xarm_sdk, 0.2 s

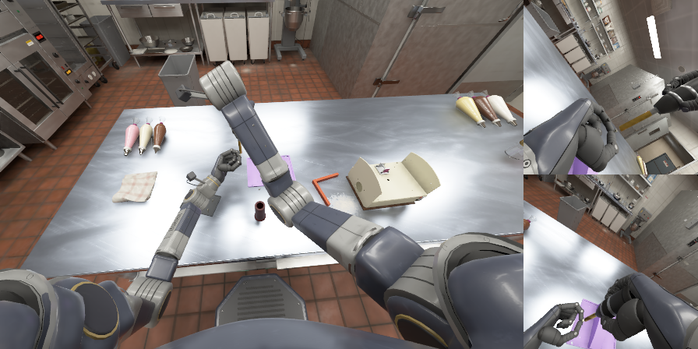R 570 41 308, 7 1 -100, 98 -16 7, 26, tips 14 27 124, 23 68 125, 7 69 125, -10 43 56, -22 42 51. L 575 37 168, 20 -96 21, -98 -20 -1, 0, tips 18 -40 106, 20 -52 108, 6 -44 64, -10 -42 58, -21 -41 52. Base. Camera 108 -4 674, 59 -4 -80, -7 -100 0
right.set_servo_cartesian([569.8, 40.8, 308.1, 176.1, -1.1, 80.8])
right.set_gripper_position(234)
right.move_thumb(14.3, 27.2, 123.6)
right.move_index(23.4, 68.1, 124.7)
right.move_middle(6.6, 69.1, 124.6)
right.move_ring(-10.1, 43.1, 55.7)
right.move_little(-21.8, 41.8, 51.0)
left.set_servo_cartesian([575.2, 36.9, 167.8, -1.7, -77.9, 103.4])
left.set_gripper_position(0)
left.move_thumb(18.4, -39.8, 106.3)
left.move_index(19.7, -52.4, 107.6)
left.move_middle(6.4, -44.1, 64.4)
left.move_ring(-9.6, -41.8, 57.6)
left.move_little(-21.5, -41.0, 52.4)
base.move(0.0, 0.0, 0.0)

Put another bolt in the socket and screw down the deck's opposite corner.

right.set_servo_cartesian([569.6, 40.7, 309.2, 176.1, -1.1, 80.8])
right.set_gripper_position(102)
right.move_thumb(18.2, 56.2, 112.6)
right.move_index(21.3, 53.2, 120.0)
right.move_middle(6.4, 55.0, 119.4)
right.move_ring(-10.6, 42.6, 56.3)
right.move_little(-21.4, 42.0, 51.4)
left.set_servo_cartesian([575.3, 35.6, 169.9, -1.7, -77.9, 103.5])
left.move_thumb(18.9, -42.1, 105.2)
left.move_index(19.7, -49.9, 105.8)
left.move_ring(-9.7, -41.3, 57.6)
left.move_little(-21.1, -40.7, 52.8)
